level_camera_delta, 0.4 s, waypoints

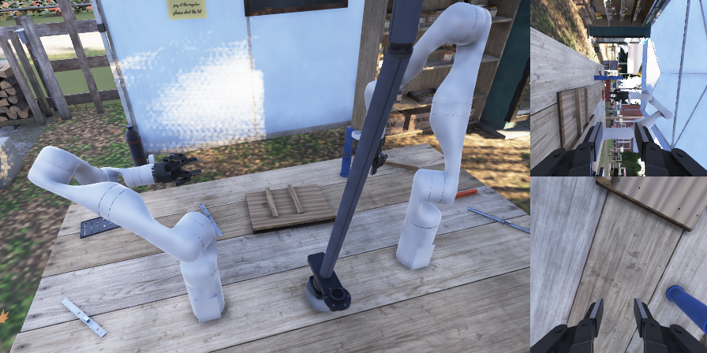R 372 701 1076, 0 100 0, -57 0 82, 42. L -301 643 1036, 97 -1 24, 0 -100 -1, 44. Camera 1596, -3 56 83, 100 5 0

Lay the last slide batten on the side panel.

R582508587500556500500 L500500500500500500500
